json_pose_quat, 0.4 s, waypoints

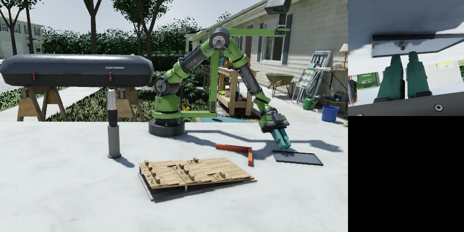R 278 432 37, 78 16 -61, -21 98 0, 11. Camera 1157 4 359, -97 2 -24, 2 100 1
{"arm": {"position": [0.278, 0.432, 0.037], "rotation": [0.442, -0.093, 0.891, 0.046], "gripper": 0.011}}

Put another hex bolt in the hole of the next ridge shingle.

{"arm": {"position": [0.278, 0.431, 0.019], "rotation": [0.443, -0.070, 0.893, 0.035]}}
